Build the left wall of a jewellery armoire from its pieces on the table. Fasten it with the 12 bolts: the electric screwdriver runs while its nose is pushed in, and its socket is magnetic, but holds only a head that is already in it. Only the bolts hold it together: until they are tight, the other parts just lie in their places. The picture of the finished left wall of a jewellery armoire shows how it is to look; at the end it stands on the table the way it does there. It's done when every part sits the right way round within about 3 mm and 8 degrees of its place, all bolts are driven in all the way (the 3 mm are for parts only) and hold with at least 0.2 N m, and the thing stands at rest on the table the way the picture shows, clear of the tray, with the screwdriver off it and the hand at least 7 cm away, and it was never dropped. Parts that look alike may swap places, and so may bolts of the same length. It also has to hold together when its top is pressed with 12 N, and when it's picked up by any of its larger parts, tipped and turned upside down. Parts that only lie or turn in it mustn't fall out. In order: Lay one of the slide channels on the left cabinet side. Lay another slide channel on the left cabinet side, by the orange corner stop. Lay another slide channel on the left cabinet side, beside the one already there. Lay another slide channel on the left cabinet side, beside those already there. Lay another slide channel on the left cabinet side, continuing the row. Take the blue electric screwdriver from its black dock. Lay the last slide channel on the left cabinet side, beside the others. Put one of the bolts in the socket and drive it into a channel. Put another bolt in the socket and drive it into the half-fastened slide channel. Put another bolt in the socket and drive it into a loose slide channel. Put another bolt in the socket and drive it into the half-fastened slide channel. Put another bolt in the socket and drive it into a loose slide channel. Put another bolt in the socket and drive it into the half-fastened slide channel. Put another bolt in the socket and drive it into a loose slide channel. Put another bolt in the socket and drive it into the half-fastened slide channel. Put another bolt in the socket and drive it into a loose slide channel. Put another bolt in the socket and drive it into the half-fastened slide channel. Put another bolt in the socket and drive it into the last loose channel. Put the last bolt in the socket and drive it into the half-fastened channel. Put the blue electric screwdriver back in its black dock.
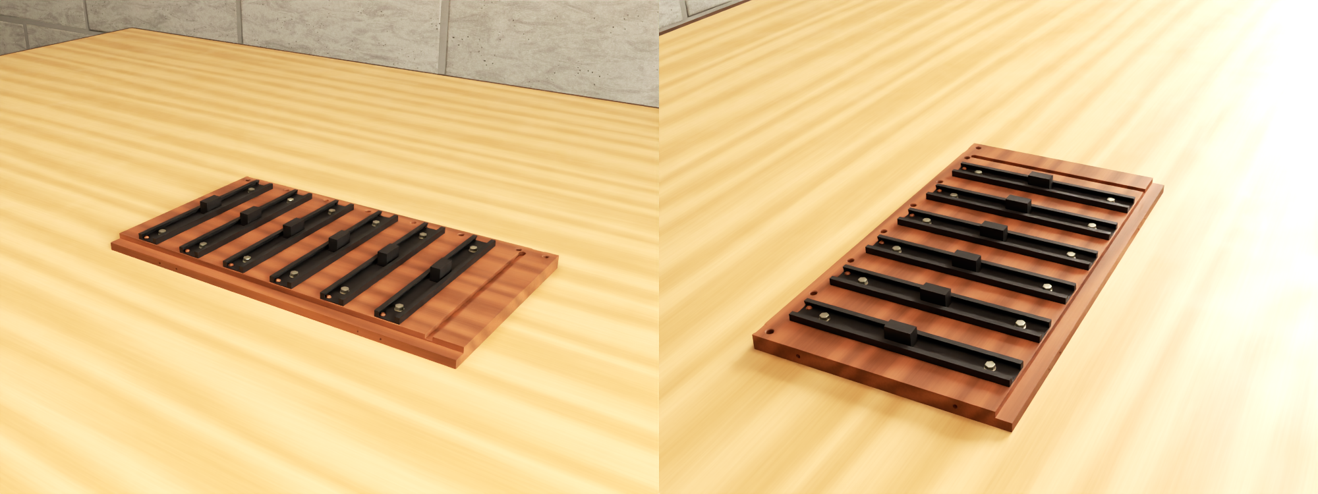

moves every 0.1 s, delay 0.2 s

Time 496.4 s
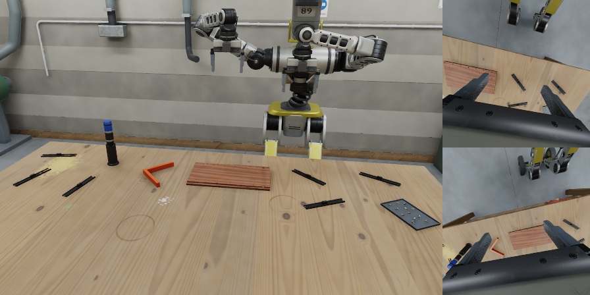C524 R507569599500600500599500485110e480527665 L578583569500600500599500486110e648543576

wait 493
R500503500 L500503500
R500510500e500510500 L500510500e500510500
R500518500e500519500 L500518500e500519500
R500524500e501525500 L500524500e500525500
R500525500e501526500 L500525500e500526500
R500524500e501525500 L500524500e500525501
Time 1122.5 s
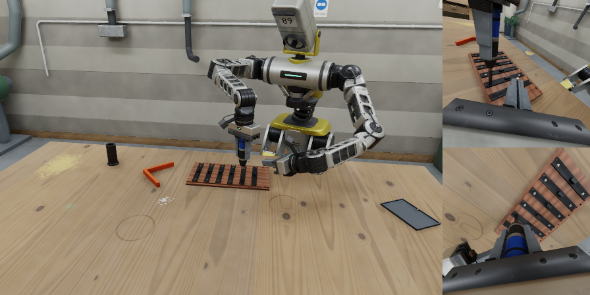C524 R520629514501600500430500572032e498565582 L540636518434532568572500570002e634610523

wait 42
R500503500
R499502502498500499500
R498501505494500498500
R497501509490500497500
R495501512486500496500
R495503514484500495500
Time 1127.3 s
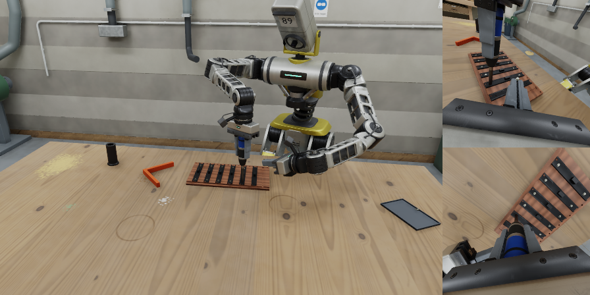C524 R520629515502600494430506571032e495564584 L540636518434532568572500570002e634610523

R494504515483500495500
R495504515483500495500 L496500502
R495504514484500495500e476503534 L488500507
R496500511488500496500 L477500514
R498493508492500497500 L467501521
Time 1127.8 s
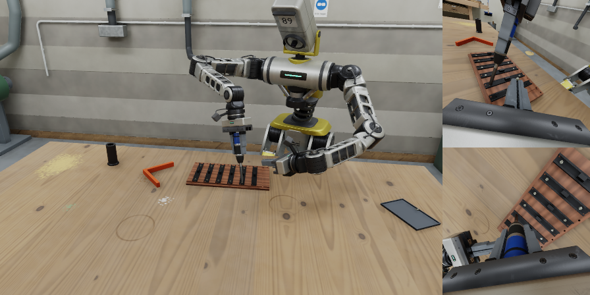C524 R517630523512593465432533565032e478564602 L539636518434532568571500570002e634610523

R500484505497500499500 L466501522
R500474503502500500500 L473500517
R501465502508500502500 L484500510
R502459503514500505500
R505455504518500506500 L499500501500500501500
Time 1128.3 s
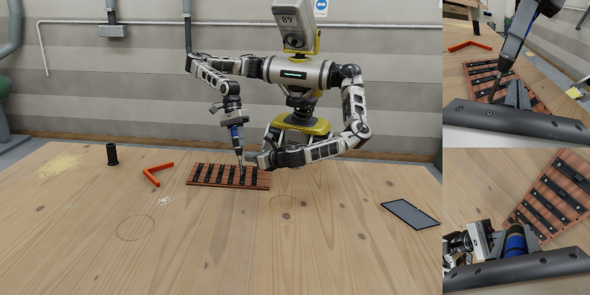C524 R516622526514590459433539563032e473563611 L524636528434532568572500570002e624611524

R509456506520500507500
R513465506520500506500 L500500500
R515478506517500505500
R514490504512500504500
R509499503507500503500
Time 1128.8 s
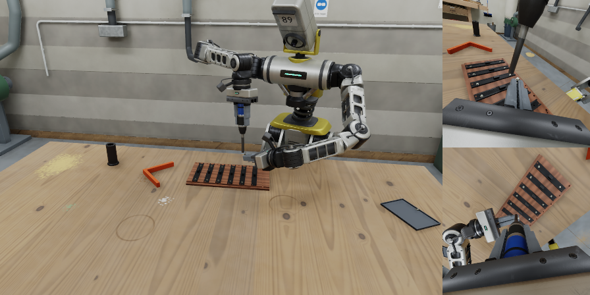C524 R521602529504599491430509571032e484549599 L523636528434532568572500570002e623611525

R505502501
hold
hold
hold
hold
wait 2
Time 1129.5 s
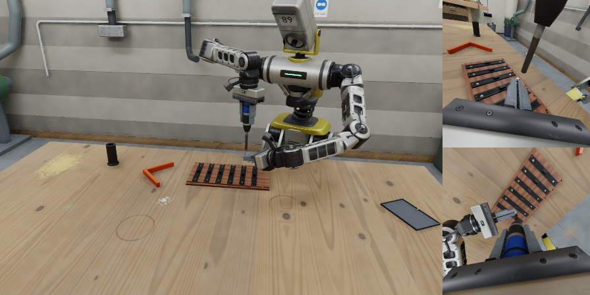C524 R524602530500600499430501571032e490547593 L523636528434532568572500570002e623611525

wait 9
R499501500
R499503499
R498505498
R498505498
R498506498
R499505498
R500504499
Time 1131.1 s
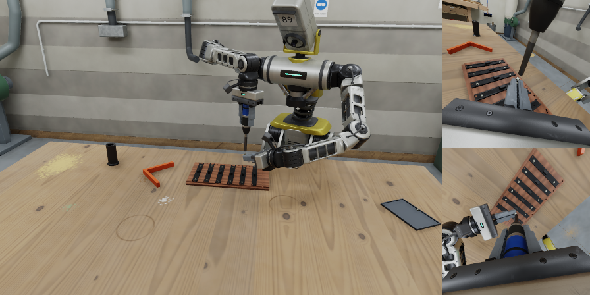C524 R523604529500600499430501571032e489548593 L523636528434532568572500570002e623611525

R500503500
R500504500
R499504500
R500504500 L500499500
R500504500
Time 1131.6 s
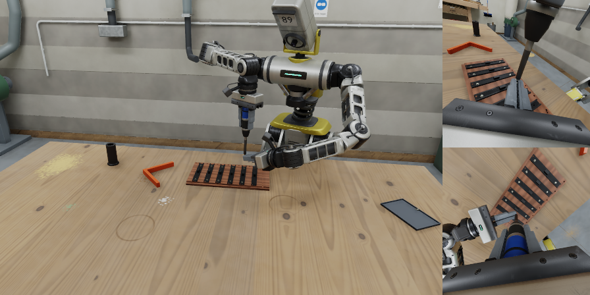C524 R523606529500600499430501571032e489549593 L523636528434532568572500570002e623611525

R500505500 L500497500
R500505500 L500497500501500501500
R500505500 L499497500503500502500
L499497501505500505500
L498497502508500508500
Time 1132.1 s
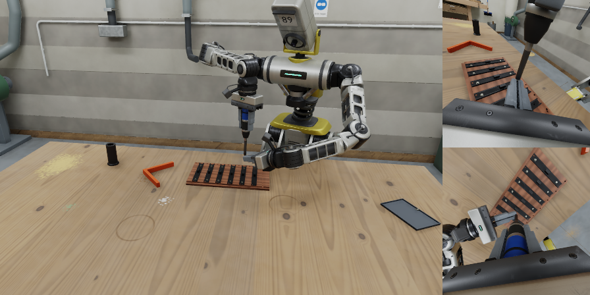C524 R523607528501600499430501571032e489550592 L523636528434532568572500570002e623611525

L498497502510500510500
L498497503511500511500
L498497503511500510500
R500503500 L498497502508500508500
R500503500 L499497501505500505500
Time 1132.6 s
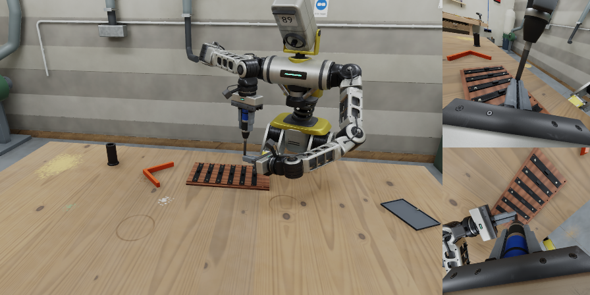C524 R523608528500600500430500571032e489550592 L523636529431514571572500570002e620616529

R500501500 L500498501503500503500
R500499500
R500498500
R500498500
hold
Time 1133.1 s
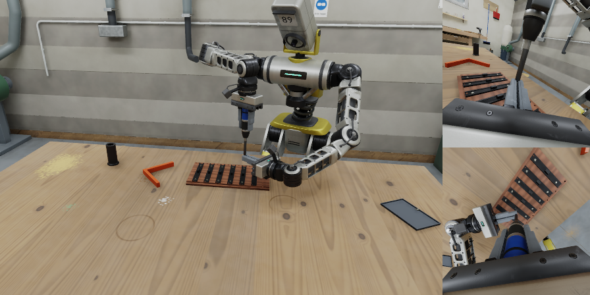C524 R523607529501600500430501571032e489550593 L522636529430502572572500570001e617618531

R500499500 L500500500
hold
hold
hold
hold
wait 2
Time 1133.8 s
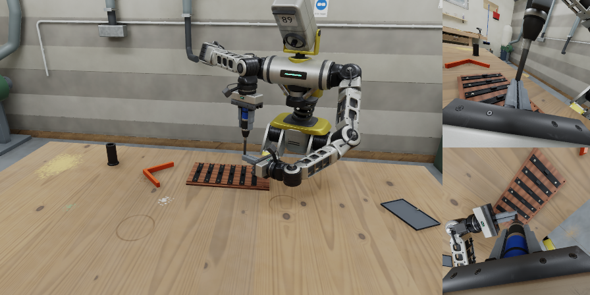C524 R523606529500600500430501571032e489550593 L522635529430502572572500570001e617618531

hold
hold
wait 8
L500501500500500500514
L500501500500500500507
hold
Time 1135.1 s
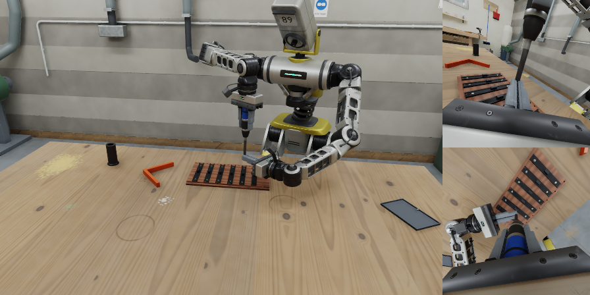C524 R523607529500600500430501571032e489550593 L522636529430502572572500570002e617618531

hold
L501499500
R500498500 L503499497
R501499501 L508500493500500499540
R505501505 L515500487498500498540
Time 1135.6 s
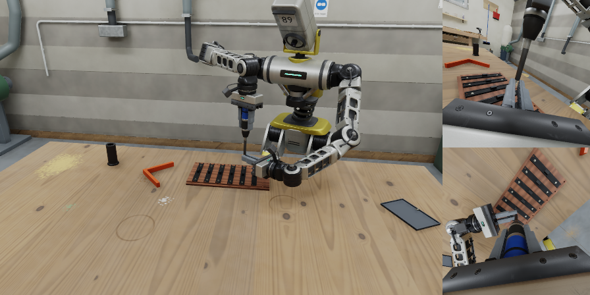C524 R523607529500600499430501571032e489550593 L522636529430502572572500570006e617618531

R509507510 L524500482496500497540
R516517516501500500500e497501504 L534501478493499494540
R520525521 L542503477491499490540
R521527522 L547503477489499488513
R518526519 L548502477488500487500
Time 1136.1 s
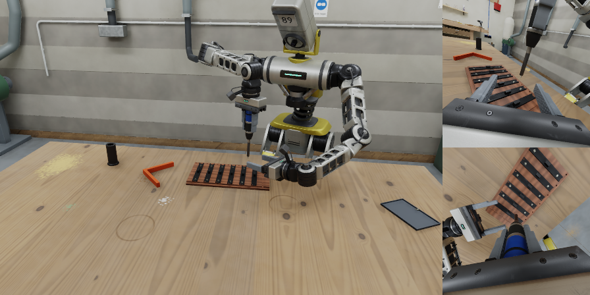C524 R528612534500600500430500571032e488550594 L535636520430513570571500570088e625616528

R512522512 L549502477487500486500
R506515506 L550502476487499486500
R502508502500500499500 L551503476487499486500
R501504501 L551503476487500486500
L551502477487500486500
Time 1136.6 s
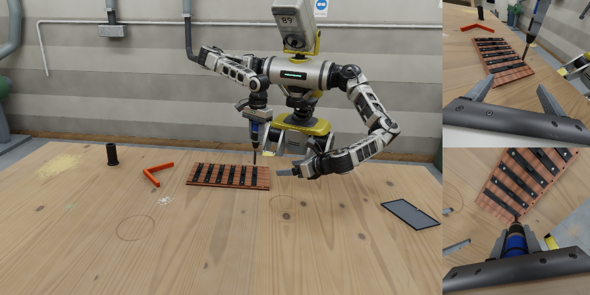C524 R534623541500600500430500571032e487554593 L561637508436545563569498572090e647607522

L551501476487499487500
R500499500 L551502476487499487500
L551501475487500486500
L552500475488500486500
L552500474487499486500
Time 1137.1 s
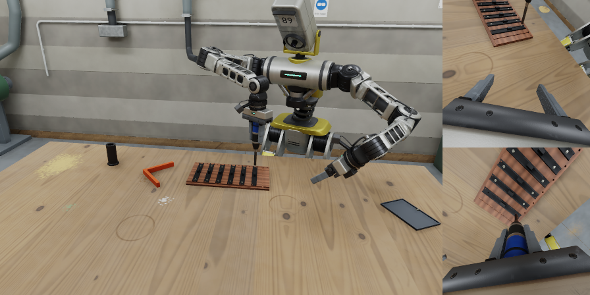C524 R534624541501600500430501572032e487554593 L589638496450573548568498573090e663596523

L552501475487499486500
L552500475487500486500
L552500475487499486500
L553500475487499486500
L553500475487499486500
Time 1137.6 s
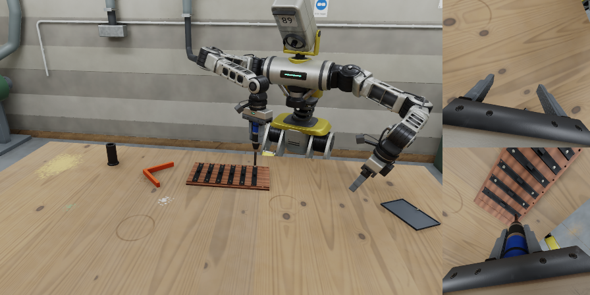C524 R534624541501600500430501572032e487554593 L617638482471592528567498575090e673588526

L552499475487499487500
L548498476488499488500
L541498479490500489500
L529499485493500492500
L517500492495500495500
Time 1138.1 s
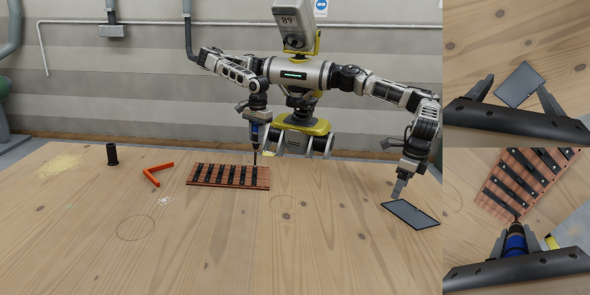C524 R534624541501600500430501572032e487554593 L644638470494600506565499576090e680583530

L508501497
hold
hold
L499500500
hold
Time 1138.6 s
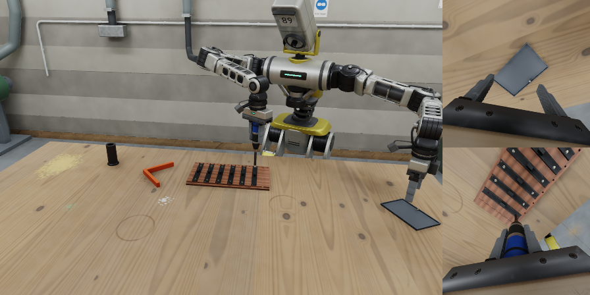C524 R534624541501600500430501572032e487554593 L650638467500600500565500576090e682582531

hold
hold
hold
hold
hold
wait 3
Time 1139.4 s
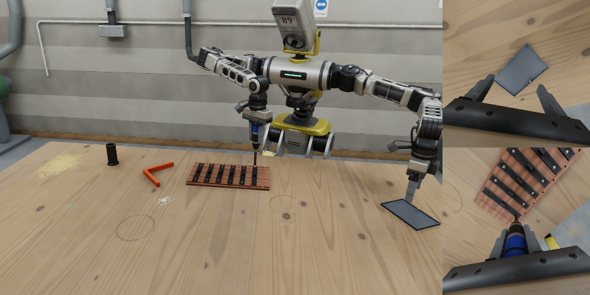C524 R534624541501600500430501572032e487554593 L650638467500600500565500576090e682582531

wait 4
R500501499
R501502499
R501503499
R500503500
R500504500
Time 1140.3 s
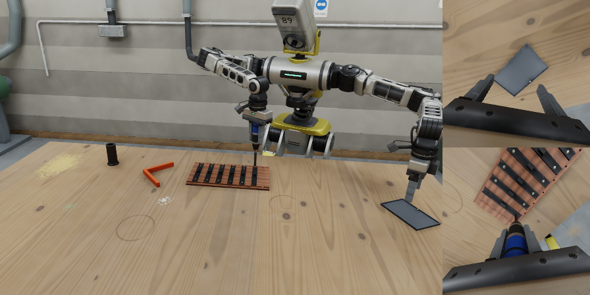C524 R535625540501600500430501572032e487555593 L650638467500600500565500576090e682582531

R500504500
hold
R500501499
R501500499
R502500500
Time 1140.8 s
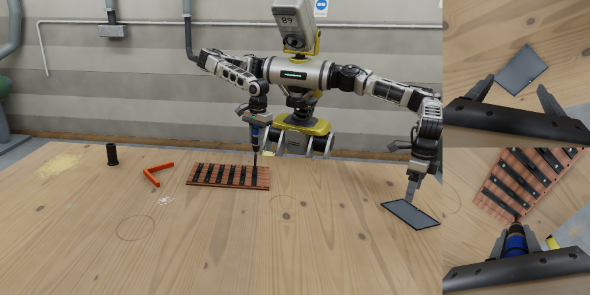C524 R535627540501600500430500572032e487556593 L650638467500600500565500576090e682582531

R501499502
R499499502
R498499501
R498499499
R500499498
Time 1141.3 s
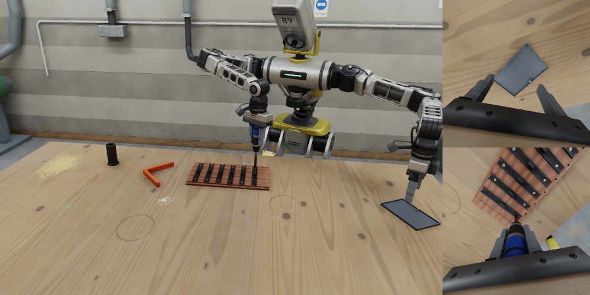C524 R535627541501600500430501572032e487556593 L650638467500600500565500576090e682582531

R502499498
R502499500500500501500
R501499502
R499500503
R498500502
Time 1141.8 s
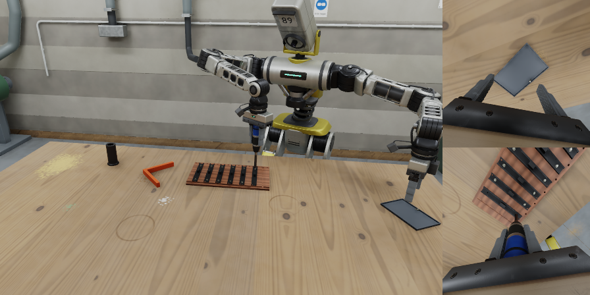C524 R535627540501600501430500572032e488556592 L650638467500600500565500576090e682582531

R498500499
R499500497
R500500498
R501500500
R501500501
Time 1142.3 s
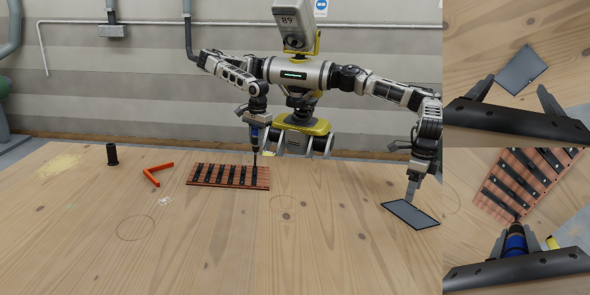C524 R534627540501600501430500572032e487556592 L650638467500600500565500576090e682582531

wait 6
R500500500
hold
R500501500
R500503500
R500504500
R500505500
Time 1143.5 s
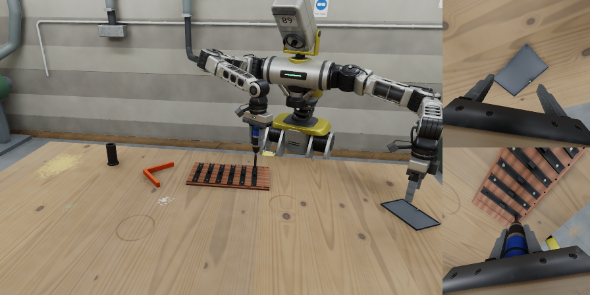C524 R535628540501600501430500572032e487556592 L650638467500600500565500576090e682582531

R499506500
R499506500
R499506500
R500506500
R500506500
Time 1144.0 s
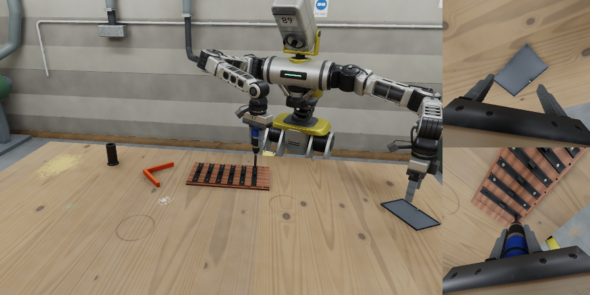C524 R535629540501600501430500572032e487557592 L650638467500600500565500576090e682582531

R500506500
hold
hold
hold
hold
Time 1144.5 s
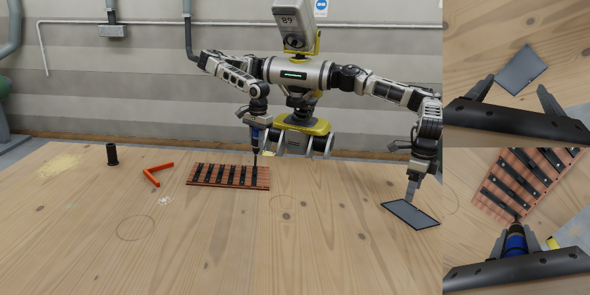C524 R535629540501600501430500572032e488557592 L650638467500600500565500576090e682582531

hold
hold
hold
hold
hold
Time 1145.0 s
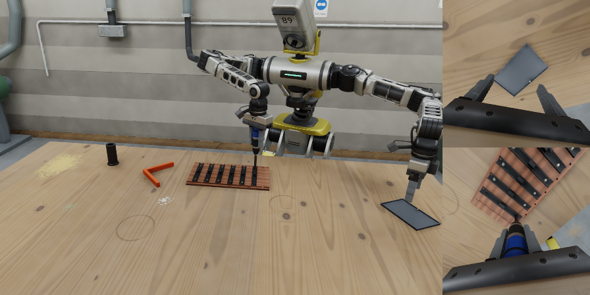C524 R535629540501600501430500572032e488557592 L650638467500600500565500576090e682582531

hold
hold
hold
hold
hold
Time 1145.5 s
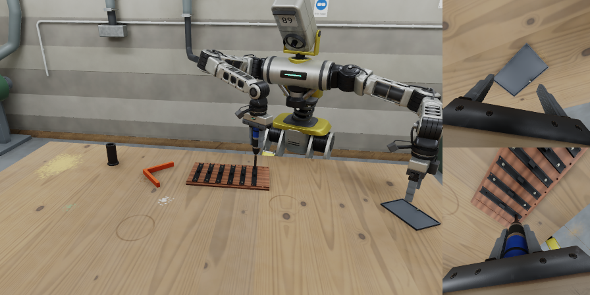C524 R535629540501600501430500572032e488557592 L650638467500600500565500576090e682582531

hold
hold
hold
hold
hold
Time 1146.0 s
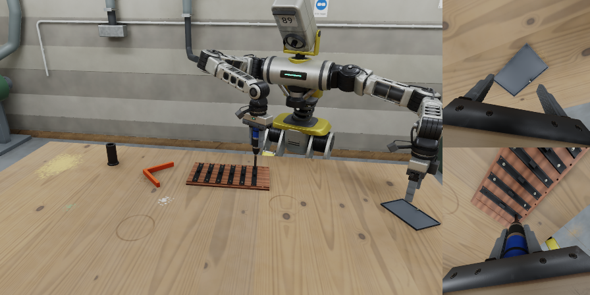C524 R535629540501600501430500571032e488557592 L650638467500600500565500576090e682582531

hold
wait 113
R500502501499500500500
R500501504496500500500
R501501508492500501500
R501502512487500502500
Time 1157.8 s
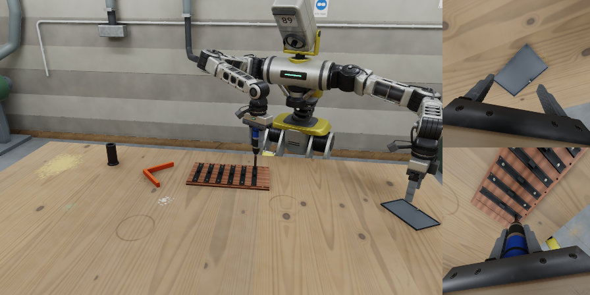C524 R535629540501600500430500572032e487557592 L650638467500600500565500576090e682582531

R501503515483500503500
R501505517482500503500e488492519
R501506517482500503500 Le500497499
R501504515484500502500
R501501513487500502500
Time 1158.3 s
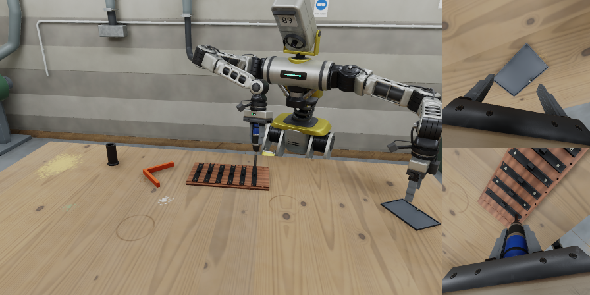C524 R536629547497597475430516569032e481553600 L650638467500600500565500576090e682582531

R501496509
R501489506501501500500
R501484503508500499500
R500482503513500499500
R501480504517500498500
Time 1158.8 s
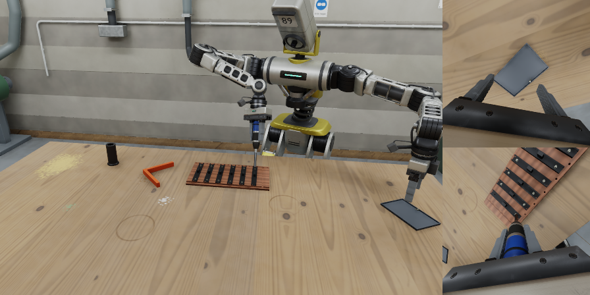C524 R536628553495591458429527566032e478552605 L650638467500600500565500576090e682581531

R501479505519500497500
R501480505518500497500
R501482504516500498500e508492494
R501487503512500498500
R501491502508500499500
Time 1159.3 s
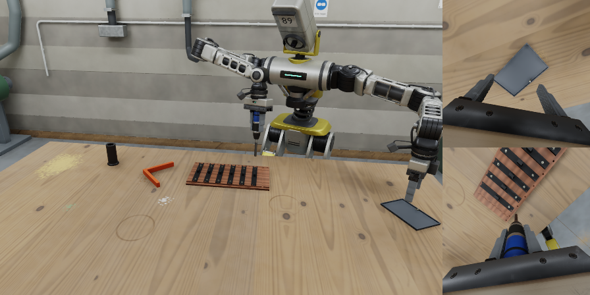C524 R536618555499599487430509571032e481547604 L650638467500600500565500576090e682581531

R501495502
R500498501501500500500
hold
hold
hold
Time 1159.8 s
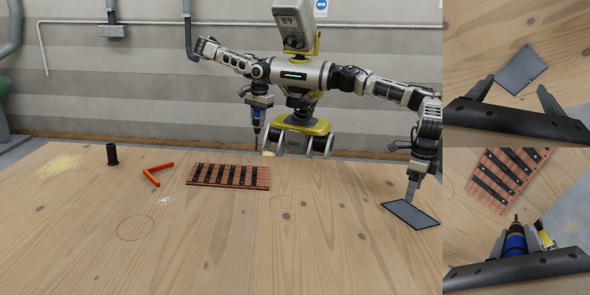C524 R537614556500600500430500571032e483545602 L650638467500600500565500576090e682581531

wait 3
L501500500500498500492
L502501501500494500500
L504504502500488500500
L507507503500480500492
L510509504500471500500
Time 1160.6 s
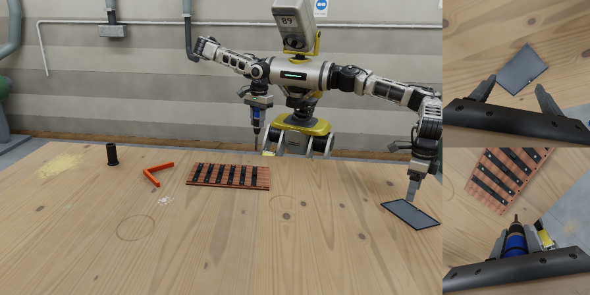C524 R537614556500600500430500572032e483545603 L650638467500600500562500579082e682581531

L512511505500465500492
L512512506500462500500
L513513507500461500492
L513513506500461500500
L513513505500462500492
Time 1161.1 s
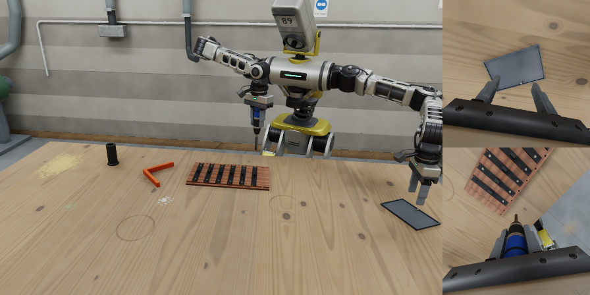C524 R537614556500600500430500572032e483545603 L655643469501600500513500599066e685581534

L512513505500466500500
L509514504500473500492
L505512503500481500500
L503509502500490500492
L502505501500496500500
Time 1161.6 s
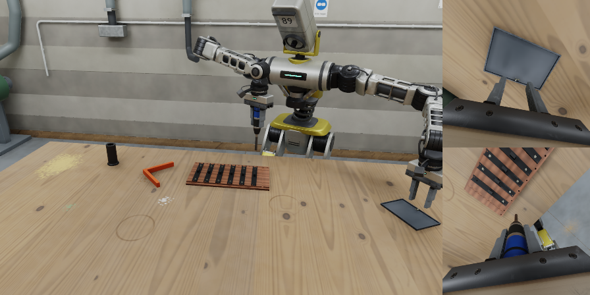C524 R537614556500600500430500572032e483545603 L661650472500600500452500588042e688581537

L501503500500499500492
hold
L500500500500500500492
hold
L500499500500500500492
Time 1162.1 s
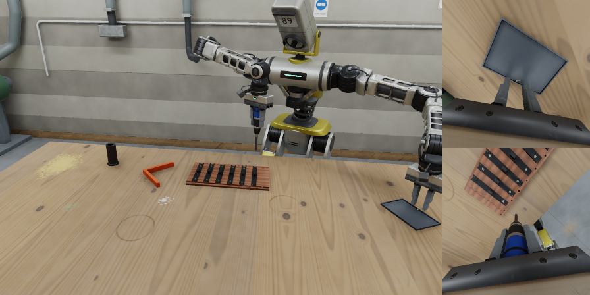C524 R537614556500600500430500572032e483545603 L662653472500600500443500582026e688581537

L500500500
L500500500
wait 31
L500501500
L500502500
L500504500
L500505500
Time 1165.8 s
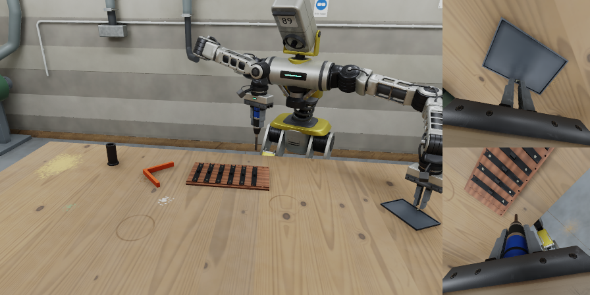C524 R537614556500600500430500572032e483545603 L662653472500600500443500582010e688581537

L500505500
L500505500
hold
L499502500
hold
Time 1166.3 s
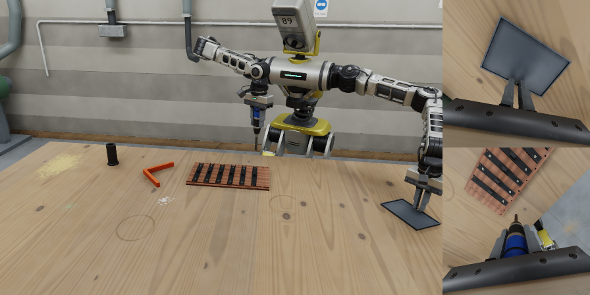C524 R537614556500600500430500572032e483545603 L662655472500600500443500582010e688582537

L500500500500500500496
hold
L500501501500500500497
hold
hold
